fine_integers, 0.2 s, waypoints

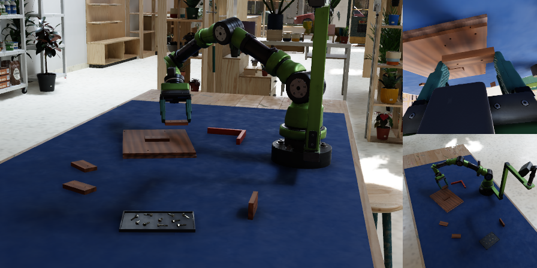R 422 -185 60, -21 57 -79, -94 -34 0, 75. Camera -34 1545 434, 20 -95 -23, -98 -21 2
42174,-18517,6046,-21875,15333,7477,7482

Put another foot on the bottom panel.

42445,-18411,5042,-21887,15198,7503,6485
